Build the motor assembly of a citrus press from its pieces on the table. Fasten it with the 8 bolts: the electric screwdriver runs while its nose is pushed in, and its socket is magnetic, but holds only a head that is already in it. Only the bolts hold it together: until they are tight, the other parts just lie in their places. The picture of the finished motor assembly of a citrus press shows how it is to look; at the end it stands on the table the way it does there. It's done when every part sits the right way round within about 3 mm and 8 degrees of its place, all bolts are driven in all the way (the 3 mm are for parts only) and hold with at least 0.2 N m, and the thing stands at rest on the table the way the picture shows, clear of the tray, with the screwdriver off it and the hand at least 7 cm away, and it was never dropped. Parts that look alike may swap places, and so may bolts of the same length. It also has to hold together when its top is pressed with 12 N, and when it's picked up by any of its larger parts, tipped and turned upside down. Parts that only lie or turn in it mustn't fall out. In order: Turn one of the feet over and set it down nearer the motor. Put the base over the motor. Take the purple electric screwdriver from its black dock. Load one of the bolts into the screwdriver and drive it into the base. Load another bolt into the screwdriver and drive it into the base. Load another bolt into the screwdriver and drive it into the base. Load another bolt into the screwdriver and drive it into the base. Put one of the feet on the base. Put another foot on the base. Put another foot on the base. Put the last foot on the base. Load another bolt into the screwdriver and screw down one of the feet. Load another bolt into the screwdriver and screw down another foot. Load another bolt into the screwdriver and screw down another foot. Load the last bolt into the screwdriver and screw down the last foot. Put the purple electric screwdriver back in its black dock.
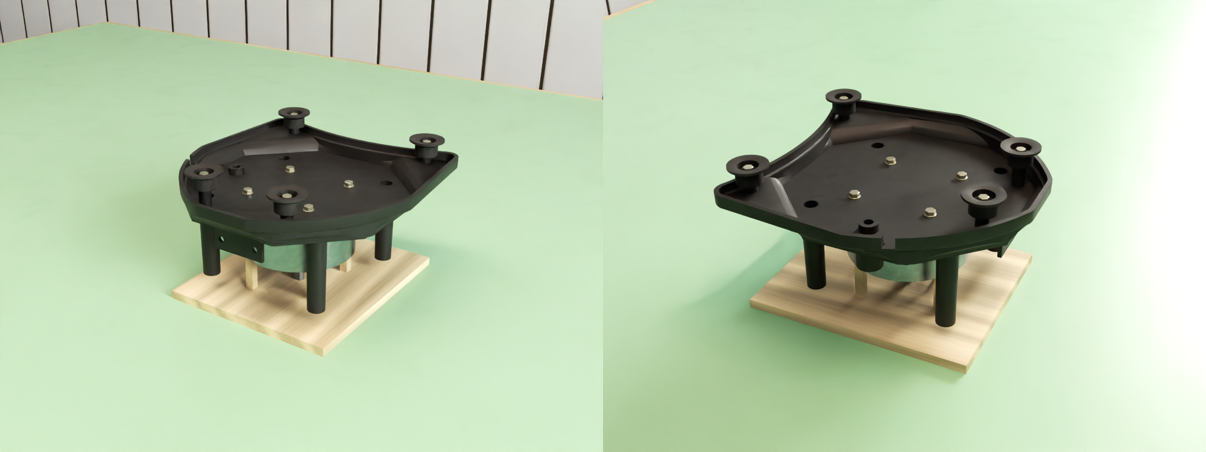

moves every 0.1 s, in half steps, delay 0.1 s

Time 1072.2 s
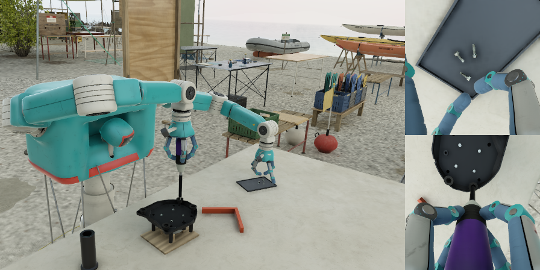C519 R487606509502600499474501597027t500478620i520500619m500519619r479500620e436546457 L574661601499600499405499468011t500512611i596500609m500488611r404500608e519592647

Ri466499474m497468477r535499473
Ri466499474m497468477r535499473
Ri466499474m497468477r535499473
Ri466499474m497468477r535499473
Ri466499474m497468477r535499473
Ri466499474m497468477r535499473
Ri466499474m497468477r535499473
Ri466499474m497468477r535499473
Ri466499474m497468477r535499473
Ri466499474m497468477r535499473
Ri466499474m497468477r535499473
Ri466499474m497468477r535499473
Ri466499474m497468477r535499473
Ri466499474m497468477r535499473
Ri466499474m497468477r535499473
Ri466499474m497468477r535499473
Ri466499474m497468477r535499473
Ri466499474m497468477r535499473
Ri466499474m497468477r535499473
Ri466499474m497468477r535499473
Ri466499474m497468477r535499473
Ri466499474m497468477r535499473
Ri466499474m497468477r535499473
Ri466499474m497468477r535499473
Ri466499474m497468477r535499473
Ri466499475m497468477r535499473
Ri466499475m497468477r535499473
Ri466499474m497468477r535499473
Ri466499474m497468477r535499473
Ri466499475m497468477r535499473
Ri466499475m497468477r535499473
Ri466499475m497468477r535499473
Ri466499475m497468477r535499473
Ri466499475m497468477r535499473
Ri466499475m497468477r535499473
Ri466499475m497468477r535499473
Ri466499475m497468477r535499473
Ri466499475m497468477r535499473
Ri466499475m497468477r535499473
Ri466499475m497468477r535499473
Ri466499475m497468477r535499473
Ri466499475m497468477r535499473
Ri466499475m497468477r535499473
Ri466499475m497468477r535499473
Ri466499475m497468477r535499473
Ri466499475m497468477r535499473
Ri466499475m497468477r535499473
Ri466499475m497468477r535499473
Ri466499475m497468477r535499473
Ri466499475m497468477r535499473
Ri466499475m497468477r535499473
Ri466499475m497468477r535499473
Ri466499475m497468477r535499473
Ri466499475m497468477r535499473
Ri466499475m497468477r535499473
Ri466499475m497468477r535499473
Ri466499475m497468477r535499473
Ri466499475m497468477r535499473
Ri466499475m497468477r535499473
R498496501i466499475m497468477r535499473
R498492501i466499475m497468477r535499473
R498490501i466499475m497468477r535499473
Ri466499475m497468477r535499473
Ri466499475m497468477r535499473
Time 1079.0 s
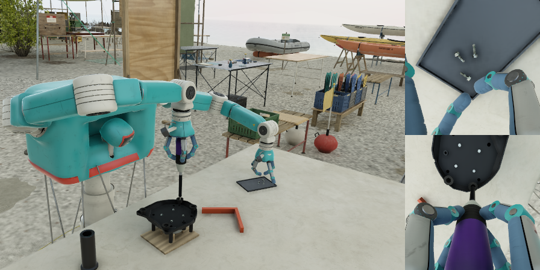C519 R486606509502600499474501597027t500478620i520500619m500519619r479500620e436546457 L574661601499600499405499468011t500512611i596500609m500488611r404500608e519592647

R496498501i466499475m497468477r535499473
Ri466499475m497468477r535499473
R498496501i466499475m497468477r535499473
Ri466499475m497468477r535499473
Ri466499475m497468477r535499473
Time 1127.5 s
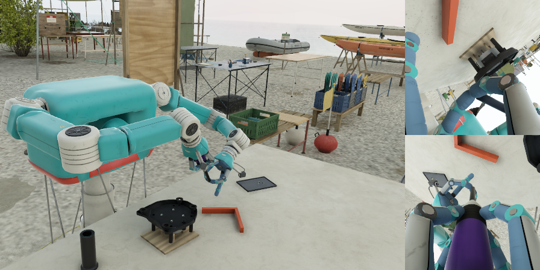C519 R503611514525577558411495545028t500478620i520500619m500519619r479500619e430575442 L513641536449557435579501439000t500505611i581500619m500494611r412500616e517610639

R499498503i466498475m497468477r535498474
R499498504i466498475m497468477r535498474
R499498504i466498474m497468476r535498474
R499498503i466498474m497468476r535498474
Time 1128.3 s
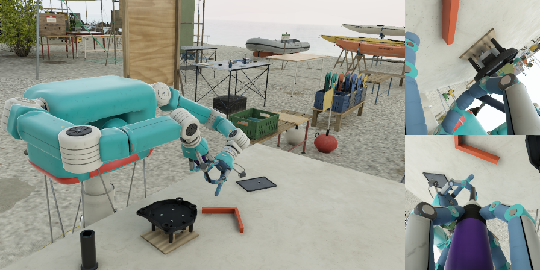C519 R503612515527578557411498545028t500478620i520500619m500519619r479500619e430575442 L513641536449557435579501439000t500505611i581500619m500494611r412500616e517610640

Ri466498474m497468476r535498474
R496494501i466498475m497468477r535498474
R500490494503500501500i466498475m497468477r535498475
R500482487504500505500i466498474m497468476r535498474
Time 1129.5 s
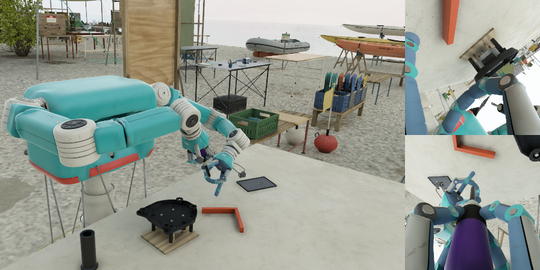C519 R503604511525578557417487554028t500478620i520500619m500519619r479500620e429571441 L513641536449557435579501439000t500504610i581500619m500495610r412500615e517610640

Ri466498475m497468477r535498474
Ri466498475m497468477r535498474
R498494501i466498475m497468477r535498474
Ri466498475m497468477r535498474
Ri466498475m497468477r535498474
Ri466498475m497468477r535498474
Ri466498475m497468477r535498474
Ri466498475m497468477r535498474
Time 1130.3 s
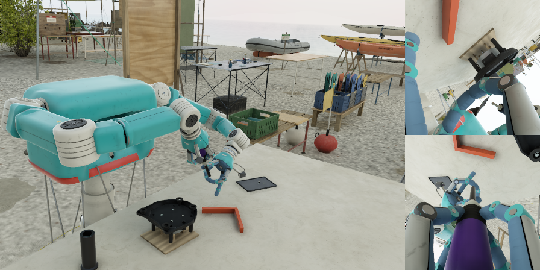C519 R503604511525578557417487554028t500478620i520500619m500519619r479500620e429570441 L513641536449557435579501439000t500504610i581500619m500495610r412500615e517610640

Ri466498475m497468477r535498474
Ri466498475m497468477r535498474
Ri466498475m497468477r535498474
Ri466498475m497468477r535498474
Ri466498475m497468477r535498474
Ri466498475m497468477r535498474
Ri466498475m497468477r535498474
Ri466498475m497468477r535498474
Ri466498475m497468477r535498474
Ri466498475m497468477r535498474
Ri466498474m497468477r535498474
Ri466498474m497468477r535498474
Ri466498475m497468477r535498474
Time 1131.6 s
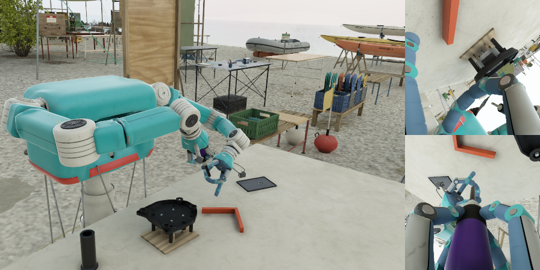C519 R503604511525578557417487554028t500478620i520500619m500519619r479500620e429570441 L513641536449557435579501439000t500504610i581500619m500495610r412500615e517610640

Ri466498475m497468477r535498474
Ri466498475m497468477r535498474
Ri466498474m497468477r535498474
Ri466498474m497468477r535498474
Ri466498475m497468477r535498474
Ri466498475m497468477r535498474
Ri466498474m497468477r535498474
Ri466498474m497468477r535498474
Ri466498474m497468477r535498474
Ri466498474m497468477r535498474
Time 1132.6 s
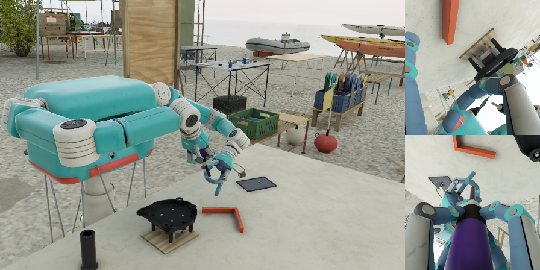C519 R503604511525578557417487554028t500478620i520500619m500519619r479500620e429570441 L513641536449557435579501439000t500504610i581500619m500495610r412500615e517610640

Ri466498474m497468477r535498474
Ri466498474m497468477r535498474
Ri466498474m497468477r535498474
Ri466498474m497468477r535498474
Ri466498474m497468477r535498474
Ri466498474m497468477r535498474
Ri466498474m497468477r535498474
Ri466498474m497468477r535498474
Ri466498474m497468477r535498474
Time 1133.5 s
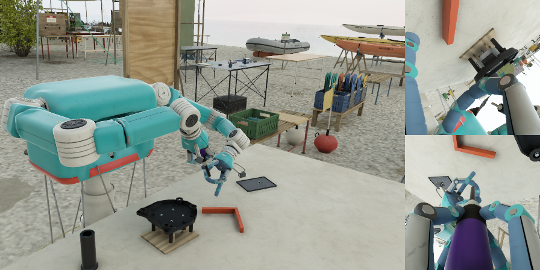C519 R503604511525578557417487554028t500478620i520500619m500519619r479500620e429570441 L513641536449557435579501439000t500504610i581500619m500495610r412500615e517610640

Ri466498474m497468477r535498474
Ri466498474m497469477r535498474
Ri466498474m497469477r535498474
Ri466498474m497469477r535498474
Ri466498474m497469477r535498474
Ri466498474m497469477r535498474
Ri466498474m497469477r535498474
Ri466498474m497469477r535498474
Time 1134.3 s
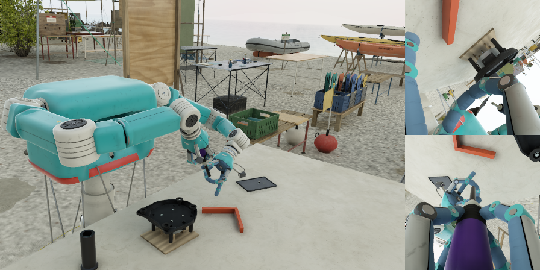C519 R503604511525578557417487554028t500478620i520500619m500519619r479500620e429570441 L513641536449557435579501439000t500504610i581500619m500495610r412500615e517610640

Ri466498474m497469477r535498474
Ri466498474m497469477r535498474
Ri466498474m497469477r535498474
Ri466498474m497469477r535498474
Ri466498474m497469477r535498473
Ri466498474m497469477r535498473
Ri466498474m497469477r535498474
Ri466498474m497469477r535498474
Ri466498474m497469477r535498474
Ri466498474m497469477r535498474
Ri466498474m497469477r535498474
Ri466498474m497469477r535498474
Ri466498474m497469477r535498474
Ri466498474m497469477r535498474
Ri466498474m497469477r535498474
Ri466498474m497469477r535498474
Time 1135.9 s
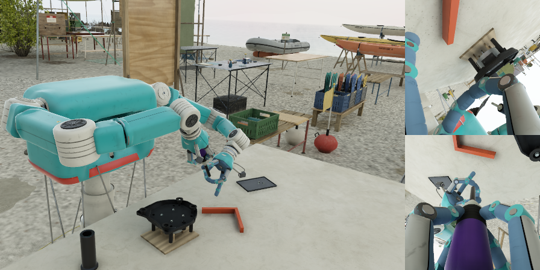C519 R503604511525578557417487554028t500478620i520500619m500519619r479500620e429570441 L513641536449557435579501439000t500504610i581500619m500495610r412500615e517610640

Ri466498474m497469477r535498474
Ri466498474m497469477r535498474
Ri466498474m498469477r535498474
Ri466498474m498469477r535498474
Ri466498474m498469477r535498474
Ri466498474m498469477r535498474
Rt500525484i466498474m498469477r535498474
Ri466498474m498469477r535498474
Ri466498474m498469477r535498473
Ri466498474m498469477r535498473
Ri466498474m498469477r535498474
Ri466498474m498469477r535498474
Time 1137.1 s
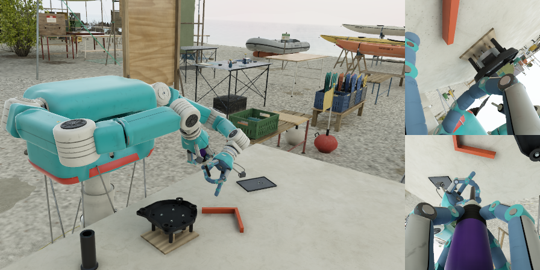C519 R503604511525578557417487554028t500478620i520500619m500519619r479500620e429570441 L513641536449557435579501439000t500504610i581500619m500495610r412500615e517610640

Ri466498474m498469477r535498474
Ri466498474m498469478r535498474
Ri466498474m498469478r535498474
Ri466498474m498469477r535498473
Ri466498474m498469477r535498473
Ri466498474m498469478r535498474
Ri466498474m498469478r535498474
Ri466498474m498469478r535498474
Ri466498474m498469478r535498474
Ri466498474m498469478r535498474
Ri466498474m498469478r535498474
Ri466498474m498469478r535498474
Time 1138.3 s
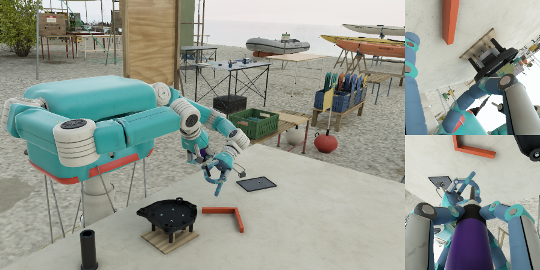C519 R503604511525578557417487554028t500478620i520500619m500519619r479500620e429570441 L513641536449557435579501439000t500504610i581500619m500495610r412500615e517610640

Ri466498474m498469478r535498474
Ri466498474m498469478r535498474
Ri466498474m498469478r535498474
Ri466498474m498469478r535498474
Ri466498474m498469478r535498474
Ri466498474m498469478r535498474
Ri466498474m498469478r535498474
Ri466498474m498469478r535498474
Ri466498474m498469478r535498474
Ri466498474m498469478r535498474
Ri466498474m498469478r535498474
Ri466498474m498469478r535498474
Ri466498474m498469478r535498474
Ri466498474m498469478r535498474
Ri466498474m498469478r535498474
Ri466498474m498469478r535498474
Ri466498474m498469478r535498474
Ri466498474m498469478r535498474
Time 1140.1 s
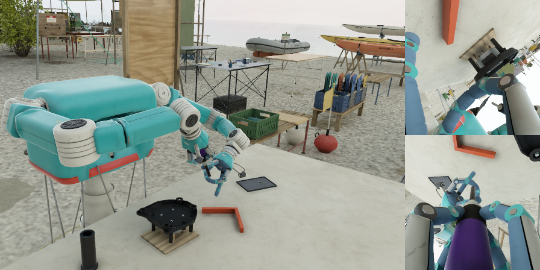C519 R503604511525578557417487554028t500478620i520500619m500519619r479500620e429570441 L513641536449557435579501439000t500504610i581500619m500495610r412500615e517610640

Ri466498474m498469478r535498474
Ri466498474m498469478r535498474
Ri466498474m498469478r535498474
Ri466498474m498469478r535498474
Ri466498474m498469478r535498474
Ri466498474m498469478r535498474
Ri466498474m498469478r535498474
Ri466498474m498469478r535498474
Ri466498474m498469478r535498474
Ri466498474m498469478r535498474
Ri466498474m498469478r535498474
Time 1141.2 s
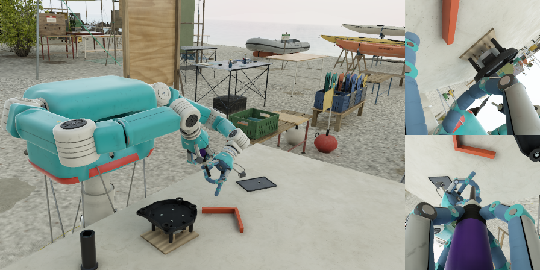C519 R503604511525578557417487554028t500478620i520500619m500519619r479500620e429570441 L513641536449557435579501439000t500504610i581500619m500495610r412500615e517610640

Ri466498474m498469478r535498474
Ri466498474m498469478r535498474
Ri466498474m498469478r535498474
Ri466498474m498469478r535498474
Ri466498474m498469478r535498474
Ri466498474m498469478r535498474
Ri466498474m498469478r535498474
Ri466498474m498469478r535498474
Ri466498474m498469478r535498474
Ri466498474m498469478r535498474
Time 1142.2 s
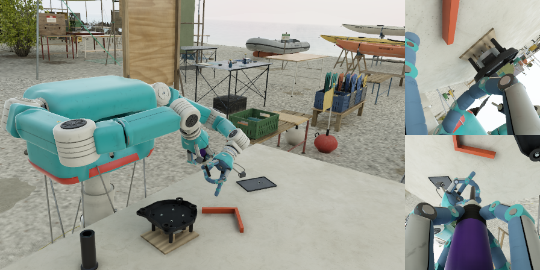C519 R503604511525578557417487554028t500478620i520500619m500519619r479500620e429570441 L513641536449557435579501439000t500504610i581500619m500495610r412500615e517610640

Ri466498474m498469478r535498474
Ri466498474m498469478r535498474
Ri466498474m498469478r535498474
Ri466498474m498469478r535498474
Ri466498474m498469478r535498474
Ri466498474m498469478r535498474
Ri466498474m498469478r535498474
Ri466498474m498469478r535498474
Ri466498474m498469478r535498474
Ri466498474m498469478r535498474
Ri466498474m498469478r535498474
Ri466498474m498469478r535498474
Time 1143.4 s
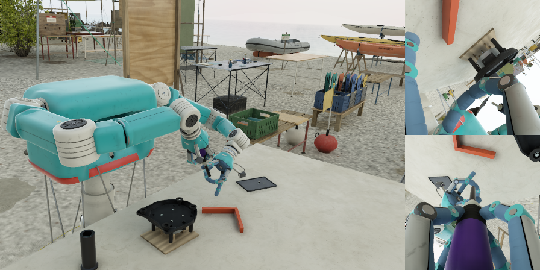C519 R503604511525578557417487554028t500478620i520500619m500519619r479500620e429570441 L513641536449557435579501439000t500504610i581500619m500495610r412500615e517610640

Ri466498474m498469478r535498474
Ri466498474m498469478r535498474
Ri466498474m498469478r535498474
Ri466498474m498469478r535498474
Ri466498474m498469478r535498474
Ri466498474m498469478r535498474
Ri466498474m498469478r535498474
Ri466498474m498469478r535498474
Ri466498474m498469478r535497474
Ri466498474m498469478r535497474
Ri466498474m498469478r535497474
Ri466498474m498469478r535497474
Ri466498474m498469478r535497474
Ri466497474m498469478r535497474
Ri466497474m498469478r535497474
Ri466497474m498469478r535497474
Ri466497474m498469478r535497474
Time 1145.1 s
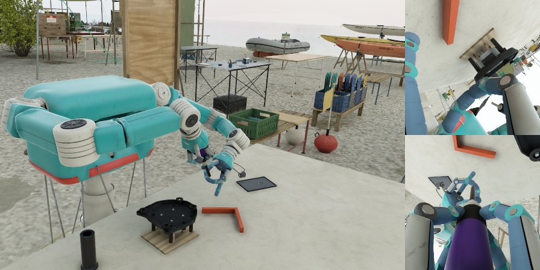C519 R503604511525578557417487554028t500478620i520500619m500519619r479500620e429570441 L513641536449557435579501439000t500504610i581500619m500495610r412500615e517610640

Ri466497474m498469478r535497474
Ri466497474m498469478r535497474
Ri466497474m498469478r535497474
Ri466497474m498469478r535497474
Ri466497474m498469478r535497474
Ri466497474m498469478r535497474
Ri466497474m498469478r535497474
Ri466497474m498469478r535497474
Ri466497474m498469478r535497474
R497494499499504503500i466497474m498469478r535497474 L501494504i501500500m500503498
R497490497494510506500i466497474m498469478r535497474 L508486512t500501500i506500497m500501500r497500497
R493486492483520514500i466497474m498469478r535497474 L523482526504496499500t500504501i510500494m500498501
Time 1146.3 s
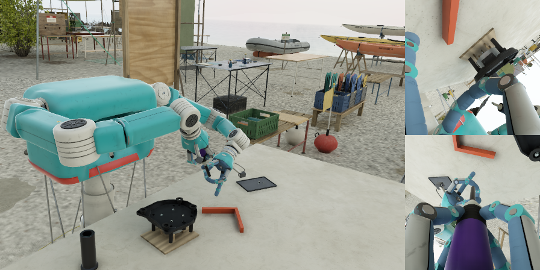C519 R503604510525579556418487556028t500478620i520500619m500519619r479500620e429569441 L513640536449557435579501439000t500504610i582500619m500495610r412500615e517609640

R491480486472536525500i466497474m498469478r535497474 L539486544515486500500t500505501i511500492m500496502r496500497
R490478482464548532500i466497474m498469478r535497474 L553496557525476500500i510500492m500497501
R490476480459554536500i466497474m498469478r535497474 L563504560531470499500
R489478478459554538500i466497474m498469478r535497474 L567512561535466499500i504500497m500499500r497500497
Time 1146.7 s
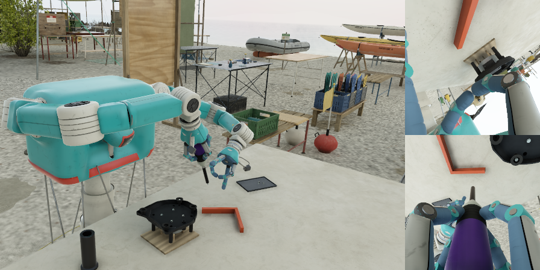C519 R501601505519595526444489582028t500478620i520500619m500519619r479500620e433553449 L525640548459567438587509452004t500509611i594500610m500492611r409500613e517599647

R488482474459554536500i466497474m498469478r535497474 L569514560537464499500r497500497
R488496474465544530500i466497474m498469478r535497474 L571512560537464499500t500503500m500496500r497500497
R489510478482524516500i466497474m498469478r535497474 L569512560537464499500r495500495
R492516482494508506500i466497474m498469478r535497474 L568514558537464499500
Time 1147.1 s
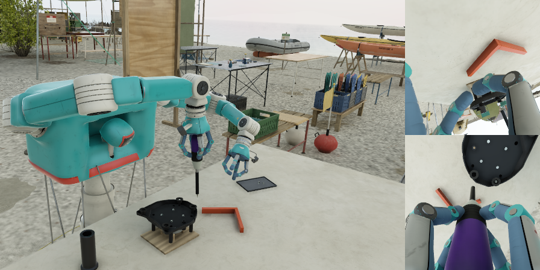C519 R499600500503600500472501596028t500478620i520500619m500519619r479500620e437546459 L538643559473581448596518477007t500511611i597500608m500490611r409500613e518590650

R494512487i466497474m498469478r535497474 L568516556537464499500
R494504495i466497474m498469478r535497474 L568518558537464499500
Ri466497474m498469478r535497474 L570518562537464499500
Ri466497474m498469478r535497474 L569518560537464497500
